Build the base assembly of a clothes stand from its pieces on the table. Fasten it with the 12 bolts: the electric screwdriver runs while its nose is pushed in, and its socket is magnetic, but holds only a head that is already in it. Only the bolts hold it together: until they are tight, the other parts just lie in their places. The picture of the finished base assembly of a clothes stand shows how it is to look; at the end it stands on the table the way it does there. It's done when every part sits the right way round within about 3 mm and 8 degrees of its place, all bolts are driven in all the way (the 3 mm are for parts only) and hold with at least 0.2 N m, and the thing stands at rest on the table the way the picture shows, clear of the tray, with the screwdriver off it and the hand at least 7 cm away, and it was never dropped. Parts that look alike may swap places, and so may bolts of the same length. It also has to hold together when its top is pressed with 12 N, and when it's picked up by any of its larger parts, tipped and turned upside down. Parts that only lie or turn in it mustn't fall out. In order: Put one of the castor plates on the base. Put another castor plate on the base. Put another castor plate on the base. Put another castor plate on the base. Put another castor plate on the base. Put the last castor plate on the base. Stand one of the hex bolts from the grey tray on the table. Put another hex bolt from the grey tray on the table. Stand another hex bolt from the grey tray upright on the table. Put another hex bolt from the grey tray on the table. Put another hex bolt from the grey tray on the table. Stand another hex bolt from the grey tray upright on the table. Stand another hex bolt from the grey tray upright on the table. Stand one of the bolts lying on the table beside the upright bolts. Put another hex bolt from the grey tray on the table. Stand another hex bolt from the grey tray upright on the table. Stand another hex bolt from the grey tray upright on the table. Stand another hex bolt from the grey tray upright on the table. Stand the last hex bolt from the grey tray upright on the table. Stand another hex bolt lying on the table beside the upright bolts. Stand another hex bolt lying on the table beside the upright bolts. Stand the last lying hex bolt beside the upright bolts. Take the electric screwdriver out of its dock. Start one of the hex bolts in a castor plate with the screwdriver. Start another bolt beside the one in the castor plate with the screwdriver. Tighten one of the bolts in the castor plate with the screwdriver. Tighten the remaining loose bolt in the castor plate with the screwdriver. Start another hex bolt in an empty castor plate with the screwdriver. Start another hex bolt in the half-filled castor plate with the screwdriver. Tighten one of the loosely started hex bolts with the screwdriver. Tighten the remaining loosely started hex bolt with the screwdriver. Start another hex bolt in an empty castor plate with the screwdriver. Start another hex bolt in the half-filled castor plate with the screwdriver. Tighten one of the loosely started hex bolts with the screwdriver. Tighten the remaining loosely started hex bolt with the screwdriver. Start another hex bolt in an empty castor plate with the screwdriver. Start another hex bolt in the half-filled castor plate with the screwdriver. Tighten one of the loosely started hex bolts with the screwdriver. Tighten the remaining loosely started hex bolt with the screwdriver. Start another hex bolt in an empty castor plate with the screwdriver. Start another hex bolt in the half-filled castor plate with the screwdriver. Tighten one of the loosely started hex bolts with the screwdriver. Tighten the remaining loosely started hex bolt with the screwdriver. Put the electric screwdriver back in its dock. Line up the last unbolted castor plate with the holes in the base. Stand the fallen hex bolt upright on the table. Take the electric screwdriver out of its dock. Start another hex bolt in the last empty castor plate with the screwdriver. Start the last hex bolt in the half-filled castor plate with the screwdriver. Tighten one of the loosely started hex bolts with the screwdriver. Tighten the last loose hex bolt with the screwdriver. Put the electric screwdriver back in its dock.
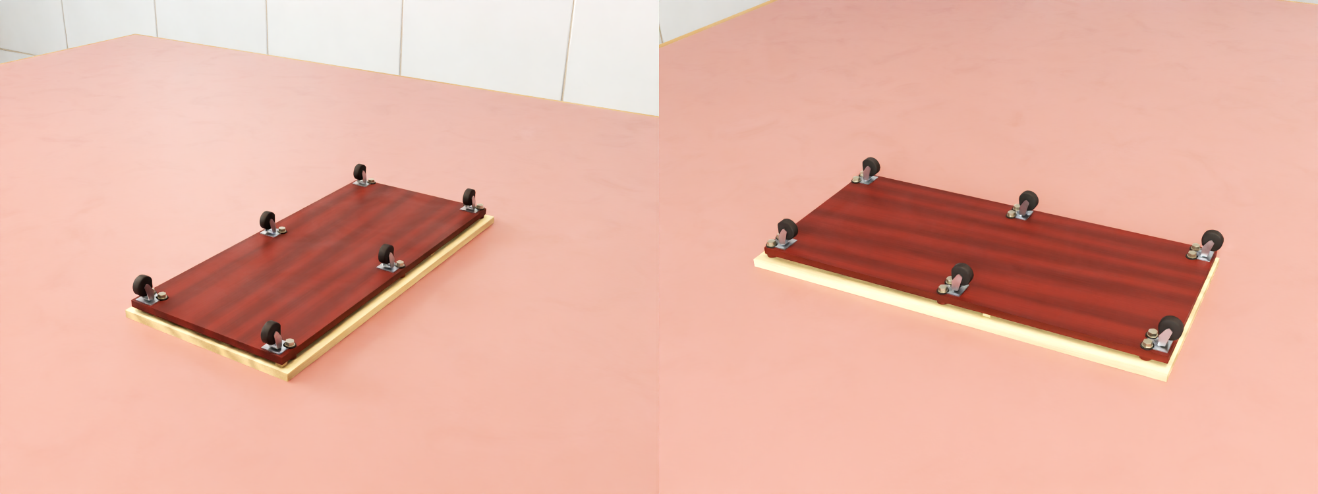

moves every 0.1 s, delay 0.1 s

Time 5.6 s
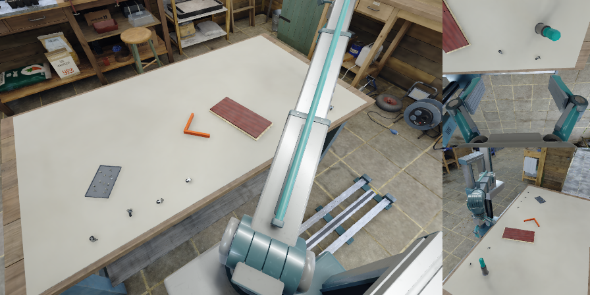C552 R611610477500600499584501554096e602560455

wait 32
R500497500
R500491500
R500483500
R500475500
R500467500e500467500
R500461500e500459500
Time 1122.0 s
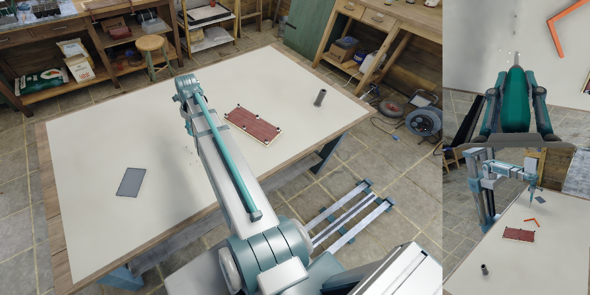C552 R473673410500600499567501574028e480618387

R566492523501500500500
R566494524
R565496524501500501500
R565497525
R567498524
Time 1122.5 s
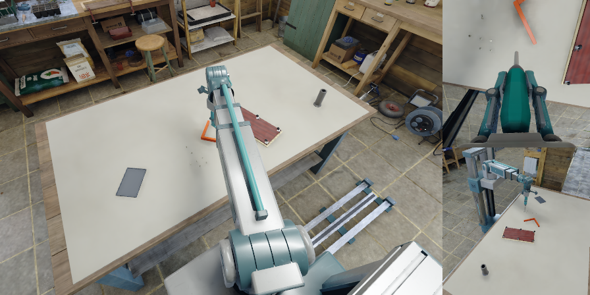C552 R499671420499600499567501574028e501616394

R567499524501500500500
R567501524
R566501525501500501500
R566500525
R567499524501500501500
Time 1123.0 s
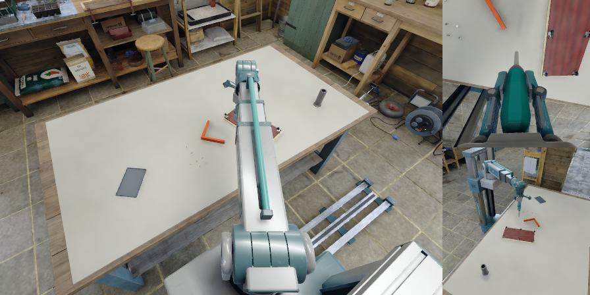C552 R525671430498600500567501574028e524616403

R567499524
R566500524
R566502525501500500500
R567503525
R568504524501500501500
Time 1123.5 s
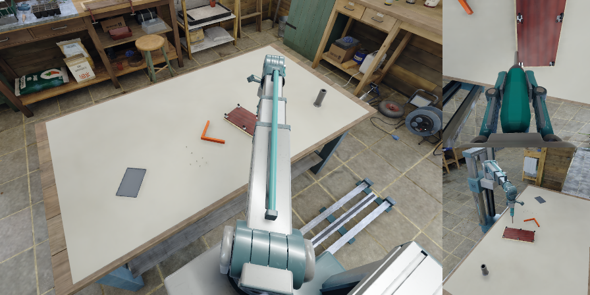C552 R551671439496600501567502574028e546616413

R567504524
R566505523
R560508522501500500500
R552513519
R540518514
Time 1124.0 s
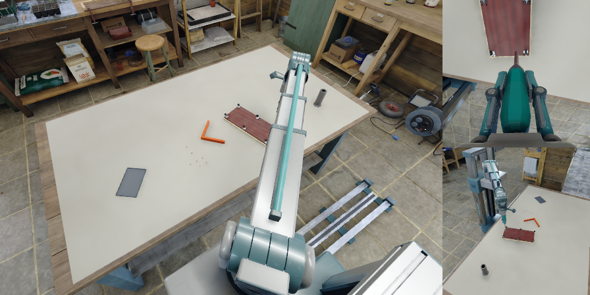C552 R576674449495600502567502574028e570617423

R528522510
R518519506
hold
hold
hold
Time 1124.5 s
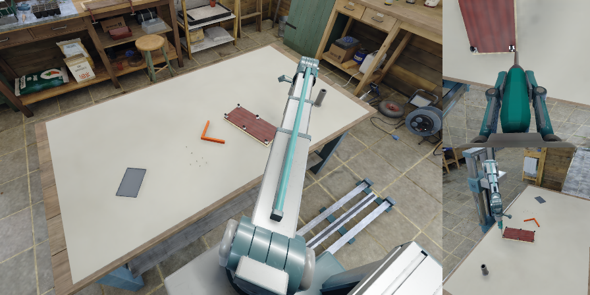C552 R586681452495600502567502574028e580624427

hold
hold
hold
hold
hold
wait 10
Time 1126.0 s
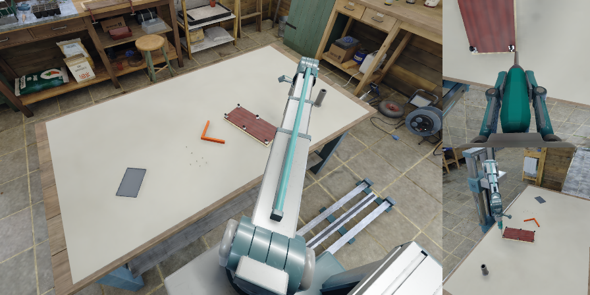C552 R586681452495600502567502574028e580624427

hold
hold
hold
hold
hold
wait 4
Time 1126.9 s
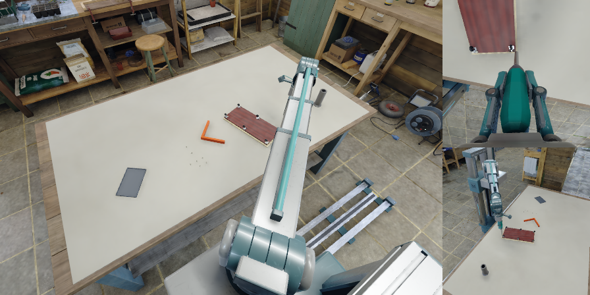C552 R586681452495600502567502574028e580624427

hold
hold
hold
hold
hold
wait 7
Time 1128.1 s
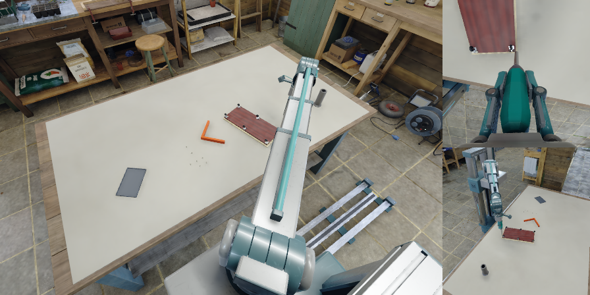C552 R586681452495600502567502574028e580624427

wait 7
R500501499
R498506498
R496514496499500500500
R496517495
R497513496
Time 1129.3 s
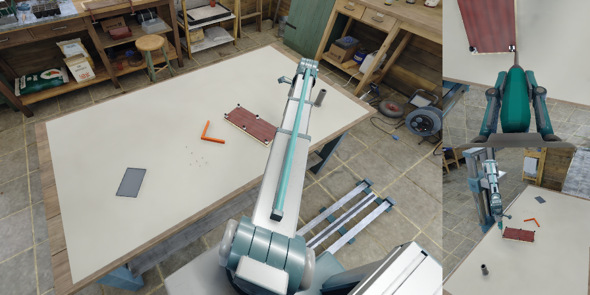C552 R585683452495600502567502574028e580626427

hold
hold
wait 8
R499499500
R498499500500500499500
hold
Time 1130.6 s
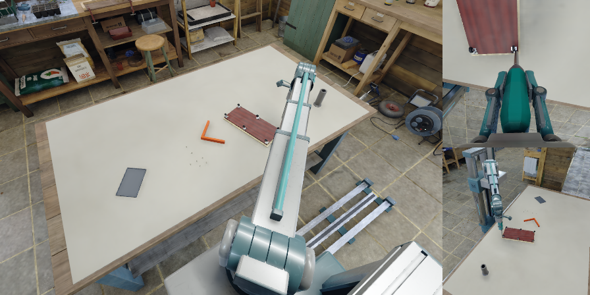C552 R584686451495600501567502574028e579629426

hold
hold
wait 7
R500500500
R500503500
R500506500
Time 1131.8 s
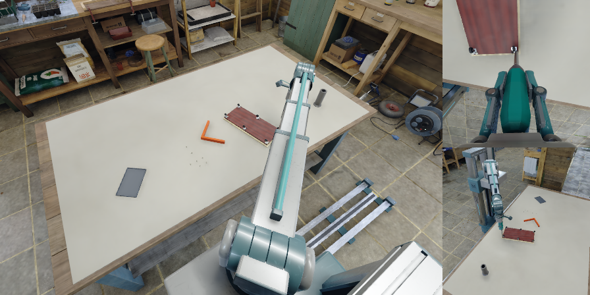C552 R584686451496600501567502574028e578628426

R500507500
R500506500
R500499500
hold
hold
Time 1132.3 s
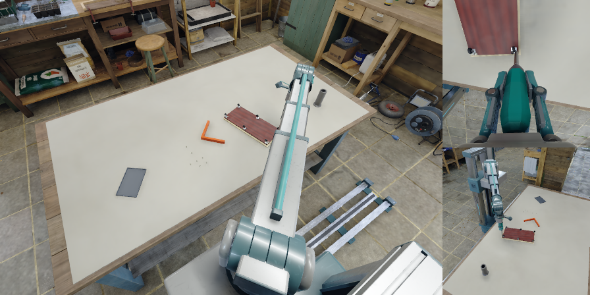C552 R584688451496600501567502574028e578630426

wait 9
R500500500
R501500500
R502501500
hold
hold
hold
R500500500
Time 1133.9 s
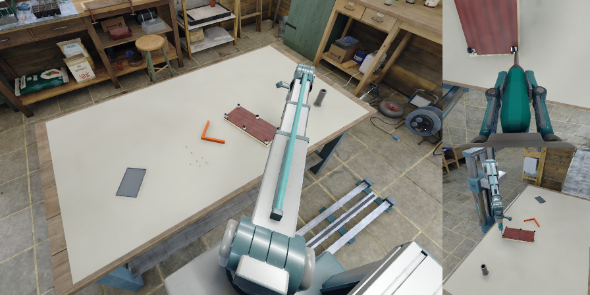C552 R584688451496600501567502574028e579630426

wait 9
R500501500
R499502500
R499504500
R499506500
R499506500
hold
hold
hold
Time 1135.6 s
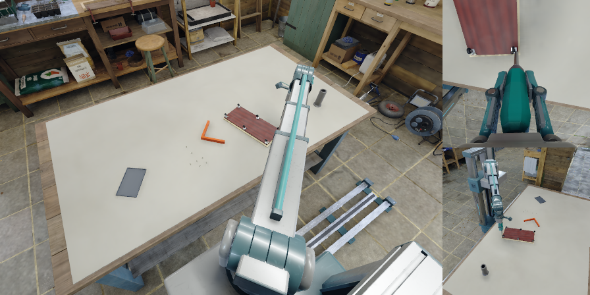C552 R584689451496600502567501574028e578631426

hold
hold
hold
hold
hold
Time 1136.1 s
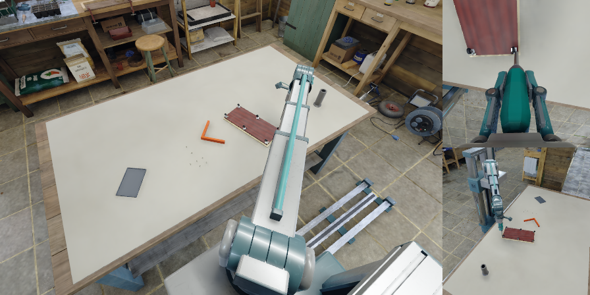C552 R584689451496600502567501574028e578631426

hold
hold
R500502500
R500500500
R500499500
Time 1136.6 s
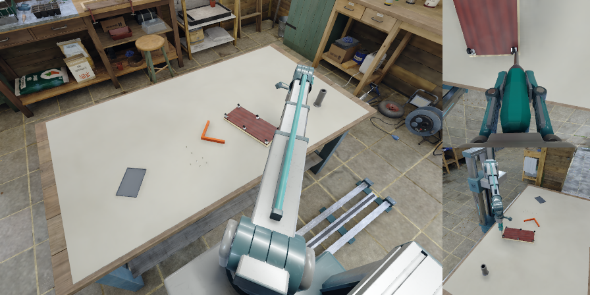C552 R584689451496600502567501574028e578631426

R500499500
hold
hold
hold
hold
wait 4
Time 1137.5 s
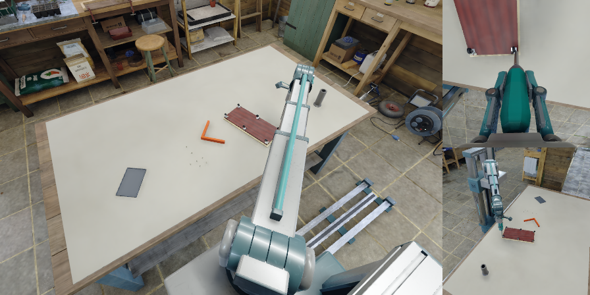C552 R584688451496600502567501574028e578630426

hold
R501500499500500501500
R503501498501500502500
R506501498502500505500
R508501498501500507500
R511502501499500510500
R513502503497500512500
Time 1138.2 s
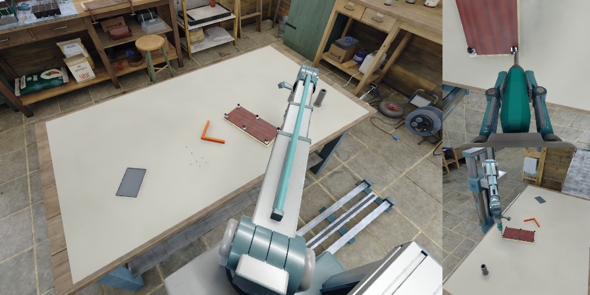C552 R586688450491599503567504574028e581631425

R515503503497499513500
R516503501498499514500
R516504499500500514500
R516504499501500514500
R514504498501500513500
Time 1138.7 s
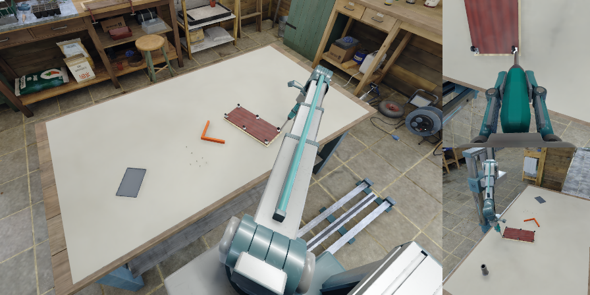C552 R592689451473596501565517574028e595633428

R512504498501500511500
R508503499501500508500
R505502499501500506500
R503500500
R502499500
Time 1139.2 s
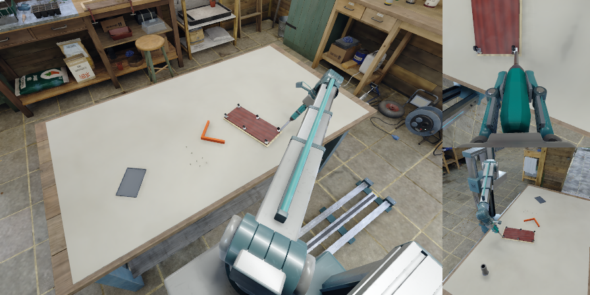C552 R596691450460592503562525574028e606636427

R501497500
R502495500
hold
hold
hold
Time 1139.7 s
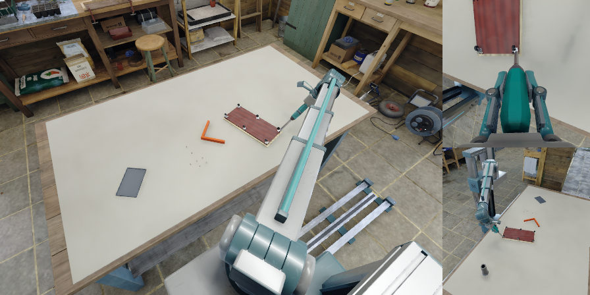C552 R596690450459591503562525574028e608636427

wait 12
R500498500
R501489498
R499480496500500499500
R487472492
R471470488499500497500
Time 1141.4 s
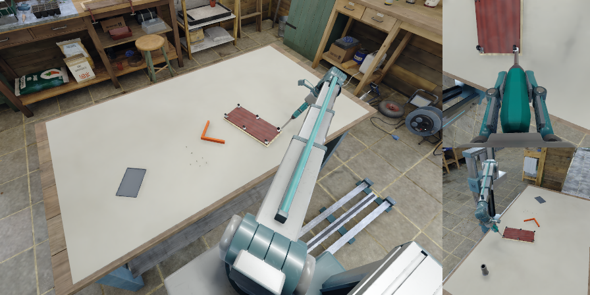C552 R597686450460592503562525574028e608634426

R455474483499500497500
R445481480499500496500
R439489477499500496500
R436493477499500495500
R434496477500499495500
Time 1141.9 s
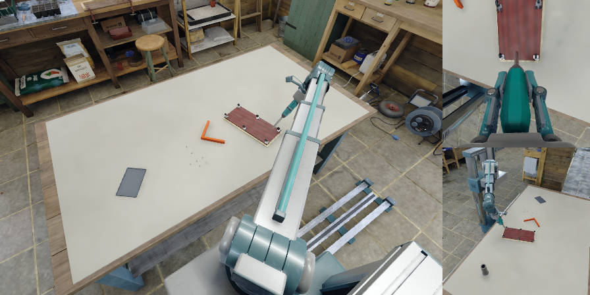C552 R578678443465594502563523574028e591625420

R435498477500500495500
R435498476500500495500
R436498476499500495500
R436498476499500494500
R436498475499500494500
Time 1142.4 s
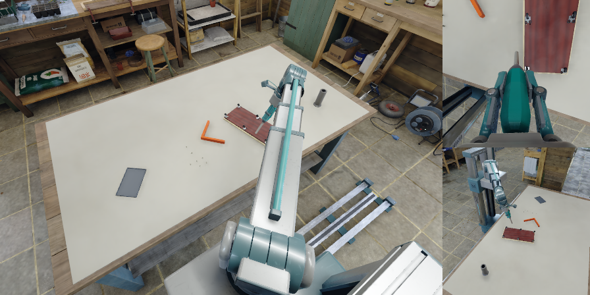C552 R553677434472596501565518574028e565623409

R436498475499500494500
R437498474499500495500
R437498475499500494500
R435499476499500494500
R434500476499500494500
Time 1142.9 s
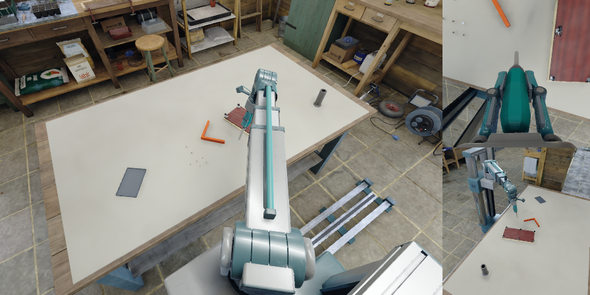C552 R528677424481598500566513574028e539622400

R434500476500500495500
R435501475500500495500
R435502474500500495500
R435502474499500495500
R435502475499500495500
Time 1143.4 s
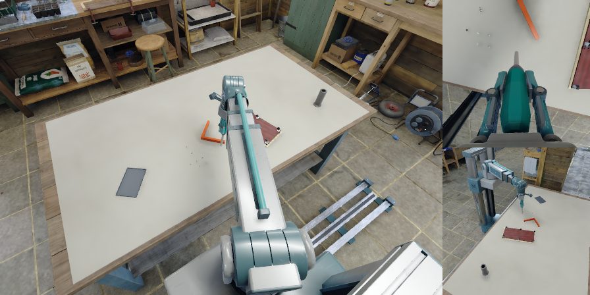C552 R502678414489599500567508574028e514621390

R435501476499500495500
R434502476499500495500
R436503477499500495500
R438506477499500496500
R446511480499500497500
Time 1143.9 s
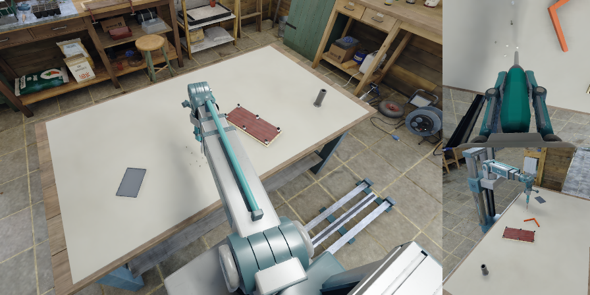C552 R477679405497600499568503574028e489622382

R454517484499500498500
R467521489500500498500
R478522493
R488516496
hold
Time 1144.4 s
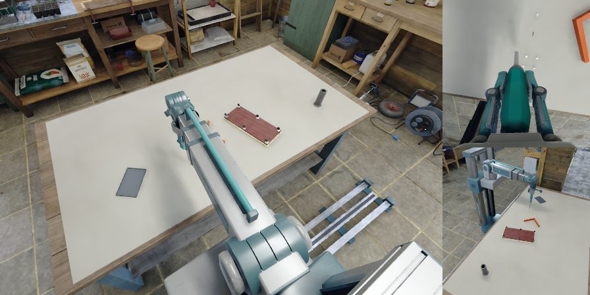C552 R461686399501600498568501574028e473627378

R498503499
hold
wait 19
R503501498
R507503495499500500500
R510505493499500501500
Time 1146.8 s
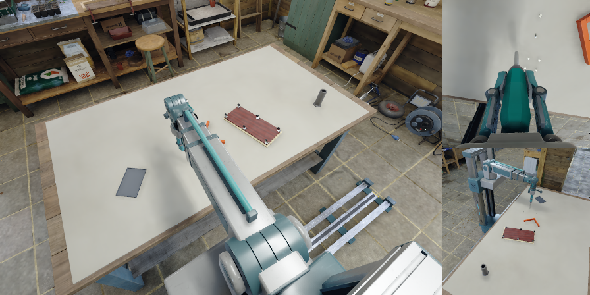C552 R461688399501600498568501574028e472630377

R508504494
hold
R502501499
hold
hold
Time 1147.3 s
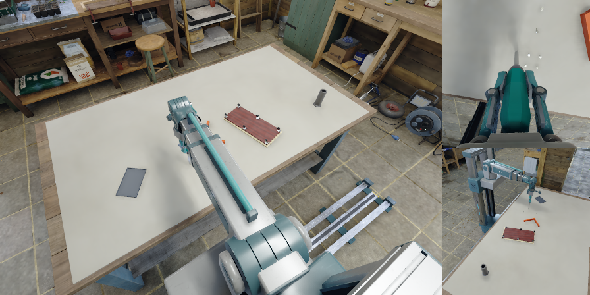C552 R463689397500600497568502574028e475631376

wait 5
R499499500
R498499499501500499500
R497499498502500498500
hold
hold
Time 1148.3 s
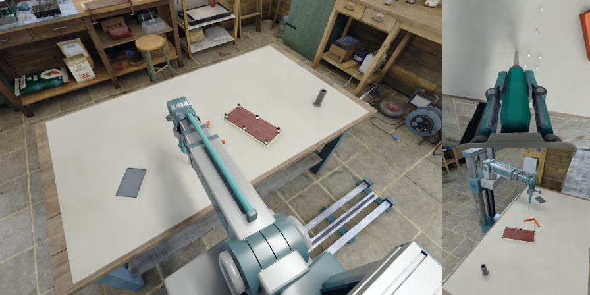C552 R463689397501600499568500574028e474631375

hold
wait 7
R501499500500500501500
R502499501499500502500
R503499501
hold
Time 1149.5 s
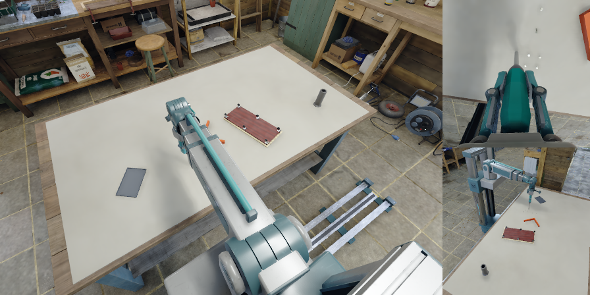C552 R463689397501600499568500574028e474631375

hold
hold
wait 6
R500500500
R500502500
hold
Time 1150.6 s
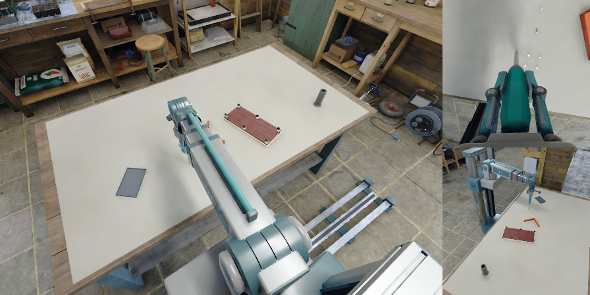C552 R463689397500600498568501574028e475631375

hold
hold
hold
hold
hold
hold
hold
hold
hold
hold
hold
R500500500
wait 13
R500501500
R500502500
R500503500
R500505500
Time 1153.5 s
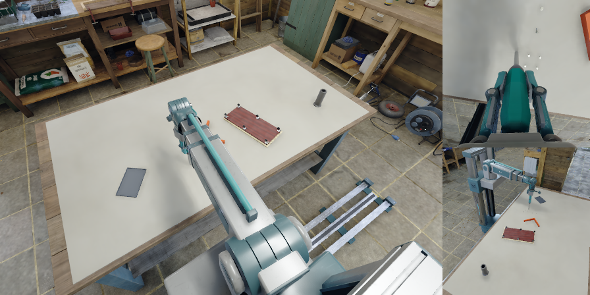C552 R463690397500600498568501574028e475632375

R500506500
hold
hold
hold
hold
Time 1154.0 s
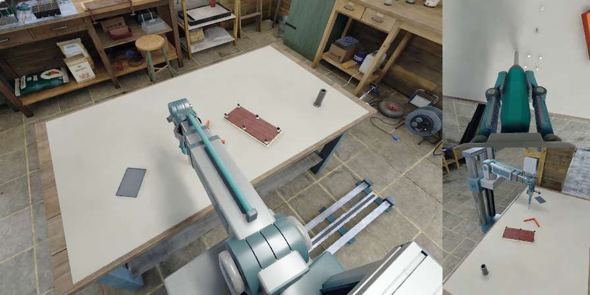C552 R463691397500600498567501574028e475632375

hold
R500502500
R500500500
R500499500
R500499500
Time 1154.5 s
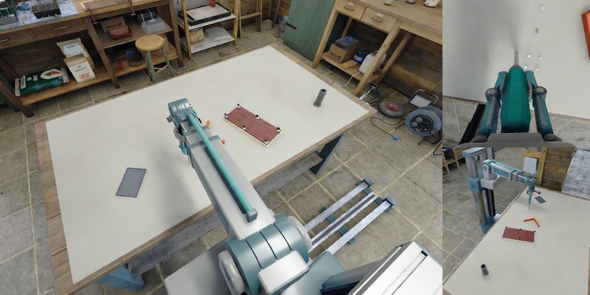C552 R463691397500600498567501574028e475632375

hold
R500500500
hold
hold
hold
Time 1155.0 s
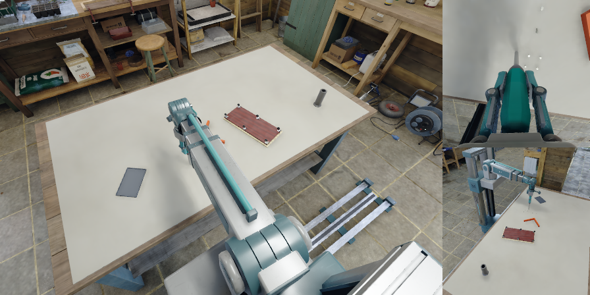C552 R463691397500600498568501574028e475632375

hold
hold
hold
hold
hold
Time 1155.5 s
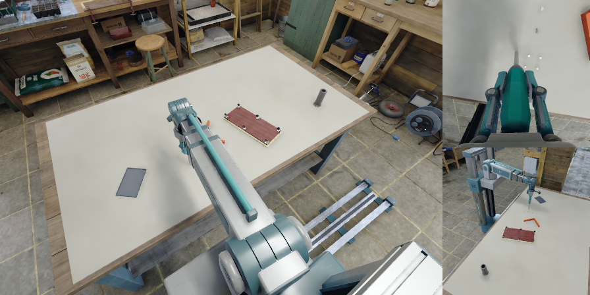C552 R463691397500600498568501574028e475632375

hold
hold
hold
hold
hold
hold
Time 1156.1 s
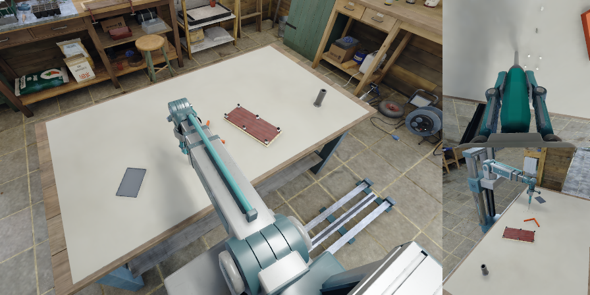C552 R463691397500600498568501574028e475632375

R500499500
R500497500
R500494500
R500487500
R502479501
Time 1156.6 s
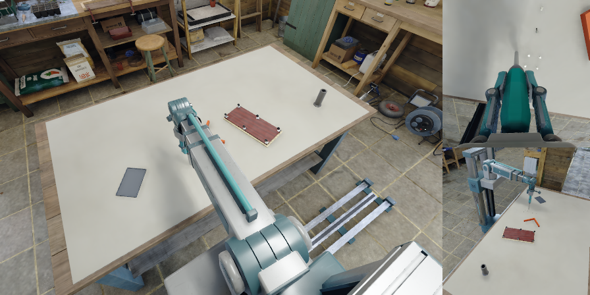C552 R463690397500600498568501574028e475631375

R507470504
R518461507
R531460512
R545466517
R555476522501500501500
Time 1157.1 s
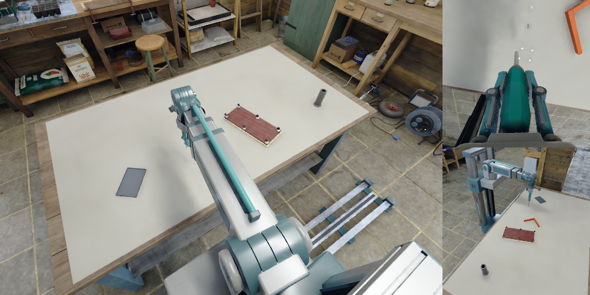C552 R469677399499600498568502574028e479622377

R561483525
R565488526
R566492526501500500500
R568495527
R568496529501500500500
